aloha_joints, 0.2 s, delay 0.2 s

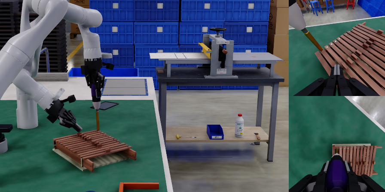R joints 37 42 -34 66 27 78 -35, 413 112 226, 7 -4 -100, 57 -82 8, 34. L joints 63 41 -22 137 -83 -59 14, 333 51 86, 72 -1 -70, -9 -99 -8, 0. Camera 585 -1731 669, 2 97 -24, 100 -2 0
[1.096, 0.717, -0.382, 2.394, -1.453, -1.029, 0.250, 0.00, 0.653, 0.739, -0.592, 1.159, 0.479, 1.368, -0.610, 0.39]

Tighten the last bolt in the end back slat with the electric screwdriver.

[1.092, 0.728, -0.379, 2.392, -1.448, -1.024, 0.250, 0.00, 0.651, 0.740, -0.592, 1.165, 0.479, 1.360, -0.611, 0.28]
